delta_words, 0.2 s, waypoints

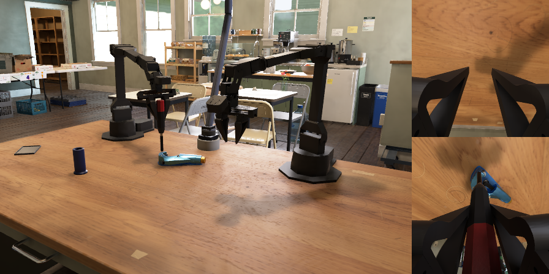R -173 273 1296, 19 92 -33, 86 0 50, 28. L 77 278 993, -1 100 0, 84 1 -54, 34. Camera 450, 0 26 96, 100 0 0

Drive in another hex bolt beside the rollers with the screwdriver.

R right 0 tipaway 0 close 10 L right 0 tipaway 0
